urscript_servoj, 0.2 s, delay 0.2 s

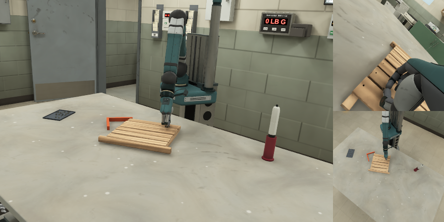R joints -57 27 122 -6 5, 329 442 27, -5 3 -100, 61 79 0, 0, tips 18 39 106, 19 55 108, 6 44 70. Torso joints 508. Base. Camera 905 1599 501, -42 -86 -29, -90 42 6
servoj([-0.9888, 0.4662, 2.1262, -0.0991, 0.0949])
rq_move(255)
set_thumb([0.018, 0.039, 0.106])
set_index([0.019, 0.055, 0.108])
set_middle([0.006, 0.044, 0.070])
set_torso([0.508])
set_base([0.000, 0.000, 0.0000])

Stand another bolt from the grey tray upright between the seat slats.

rq_move(244)
set_thumb([0.018, 0.033, 0.107])
set_index([0.018, 0.061, 0.108])
set_middle([0.006, 0.043, 0.074])
set_base([0.000, 0.000, -0.0002])
